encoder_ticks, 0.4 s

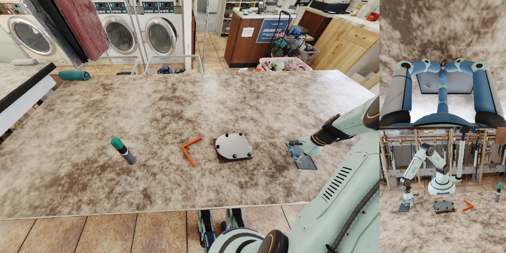R joints 47 32 100 15 44 -21, 327 -357 14, 0 6 -100, 80 -59 -4, 12, tips 0 -14 132, 12 7 133, -12 7 133. Torso joints 155. Base. Camera 57 207 639, 62 -3 -78, -4 -100 0
2578,2412,3185,2221,2543,1808,12,0,-14,132,12,7,133,-12,7,133,155,0,0,2048

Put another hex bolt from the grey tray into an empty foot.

2577,2415,3186,2223,2539,1807,12,0,-14,132,12,7,133,-12,8,133,155,0,0,2048
